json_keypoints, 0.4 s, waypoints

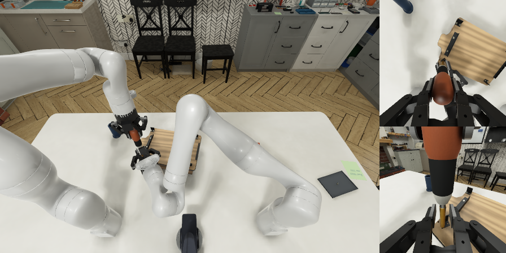R 329 215 899, 83 48 -30, 50 -87 0, 27. L 339 220 1024, 0 0 -100, 22 -97 0, 34. Camera -84 -1 1581, 63 -1 -77, -1 -100 0
{"right": {"points": [229.8, 157.4, 934.6, 317.3, 235.0, 899.0, 340.6, 194.7, 898.8]}, "left": {"points": [338.0, 220.4, 1144.4, 344.6, 193.8, 1024.5, 332.5, 246.8, 1024.4]}}

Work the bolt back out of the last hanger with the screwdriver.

{"right": {"points": [230.9, 156.8, 935.6, 317.7, 234.9, 899.4, 341.3, 194.7, 899.4]}, "left": {"points": [337.3, 220.7, 1145.7, 341.1, 210.5, 1025.7, 336.8, 230.0, 1025.6]}}
